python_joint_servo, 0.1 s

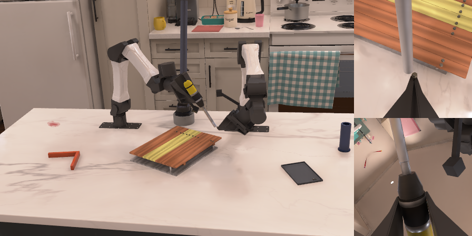R joints 61 7 125 -51 111 20, 352 127 1009, 76 63 15, -63 67 39, 32. L joints -9 14 100 77 54 61, 352 214 892, -7 -61 -79, -97 23 -10, 1. Camera 2036 417 1634, -90 -20 -38, -19 98 -6
right.servo_j([1.065, 0.114, 2.175, -0.883, 1.945, 0.346])
right.gripper.move(0.032)
left.servo_j([-0.161, 0.251, 1.752, 1.344, 0.938, 1.071])
left.gripper.move(0.001)

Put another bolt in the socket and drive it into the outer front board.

right.gripper.move(0.027)
left.servo_j([-0.161, 0.246, 1.756, 1.332, 0.931, 1.049])
left.gripper.move(0.000)
